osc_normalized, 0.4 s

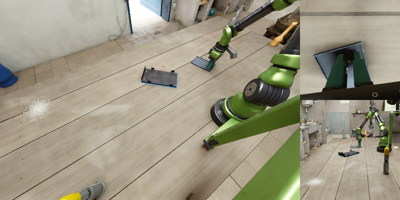R 299 -198 24, 0 0 -100, -18 98 0, 17. Camera 37 463 531, 43 -28 -85, -55 -84 0

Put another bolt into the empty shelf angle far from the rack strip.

[0.004, 0.001, -0.046, 0.000, 0.001, 0.005, 0.64]
